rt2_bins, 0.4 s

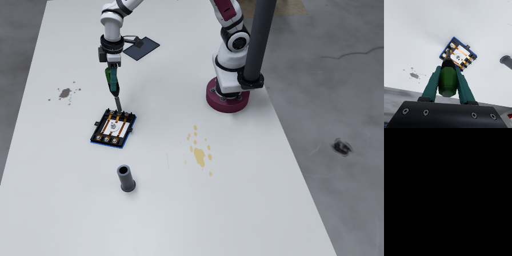R 421 41 934, 19 4 -98, -17 99 0, 34. Camera 275 837 1661, -10 -61 -78, -99 15 1

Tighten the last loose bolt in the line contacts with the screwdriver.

0 113 134 130 128 128 128 255
